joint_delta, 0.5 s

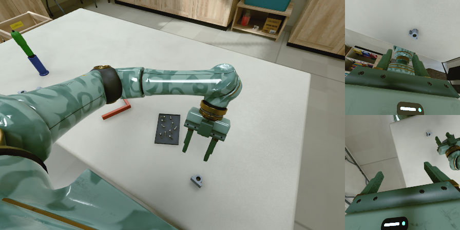R joints 134 45 -91 113 -101 128 -154, 369 -183 468, 1 0 -100, 0 100 0, 110. L joints 67 24 -74 95 143 -134 -50, 356 88 146, -53 -1 -85, 12 -99 -7, 54. Torso joints 333. Base. Camera 133 38 602, 53 31 -79, 50 -87 0

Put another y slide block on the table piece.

R499500500500500499501500 L453356439282530423321500 B500500500
